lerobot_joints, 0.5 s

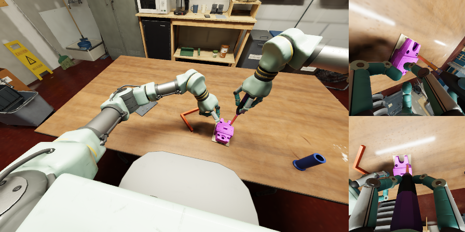R joints 107 39 -102 99 -110 103 -19, 511 -199 187, 1 2 -100, -70 -72 -2, 26, tips 0 -20 144, 17 12 144, -19 12 144. L joints 70 14 -72 90 -120 79 6, 505 -114 97, 0 -61 -80, 76 -52 39, 9, tips 0 0 147, 17 -9 108, -16 -9 108. Torso joints 290. Base. Camera 102 15 559, 61 14 -78, 22 -98 0
{"right_j1.pos": 106.9, "right_j2.pos": 39.0, "right_j3.pos": -102.2, "right_j4.pos": 99.3, "right_j5.pos": -110.0, "right_j6.pos": 102.9, "right_j7.pos": -19.3, "right_grip.pos": 18, "right_thumb_x.pos": 0.0, "right_thumb_y.pos": -20.1, "right_thumb_z.pos": 144.0, "right_index_x.pos": 17.2, "right_index_y.pos": 11.7, "right_index_z.pos": 144.2, "right_middle_x.pos": -18.9, "right_middle_y.pos": 12.1, "right_middle_z.pos": 144.3, "left_j1.pos": 69.8, "left_j2.pos": 14.3, "left_j3.pos": -71.8, "left_j4.pos": 90.1, "left_j5.pos": -119.8, "left_j6.pos": 79.2, "left_j7.pos": 6.3, "left_grip.pos": 7, "left_thumb_x.pos": 0.0, "left_thumb_y.pos": -0.4, "left_thumb_z.pos": 146.8, "left_index_x.pos": 16.6, "left_index_y.pos": -9.4, "left_index_z.pos": 108.4, "left_middle_x.pos": -16.1, "left_middle_y.pos": -9.2, "left_middle_z.pos": 108.5, "t1.pos": 289.8, "forward.pos": 0.0, "left.pos": 0.0, "turn_left.pos": 0.0}

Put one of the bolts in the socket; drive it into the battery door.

{"right_j1.pos": 105.8, "right_j2.pos": 39.3, "right_j3.pos": -102.3, "right_j4.pos": 99.9, "right_j5.pos": -110.6, "right_j6.pos": 101.9, "right_j7.pos": -18.5, "right_grip.pos": 8, "right_thumb_x.pos": -2.0, "right_thumb_y.pos": -4.1, "right_thumb_z.pos": 135.0, "right_index_x.pos": -11.7, "right_index_y.pos": 1.8, "right_index_z.pos": 126.2, "right_middle_x.pos": 15.0, "right_middle_y.pos": -4.9, "right_middle_z.pos": 119.3, "left_j1.pos": 69.8, "left_j2.pos": 14.3, "left_j3.pos": -71.8, "left_j4.pos": 90.1, "left_j5.pos": -119.8, "left_j6.pos": 79.2, "left_j7.pos": 6.3, "left_grip.pos": 7, "left_thumb_x.pos": 0.0, "left_thumb_y.pos": -0.4, "left_thumb_z.pos": 146.8, "left_index_x.pos": 16.7, "left_index_y.pos": -9.7, "left_index_z.pos": 108.1, "left_middle_x.pos": -16.1, "left_middle_y.pos": -9.3, "left_middle_z.pos": 108.4, "t1.pos": 289.9, "forward.pos": 0.0, "left.pos": -0.1, "turn_left.pos": 0.0}
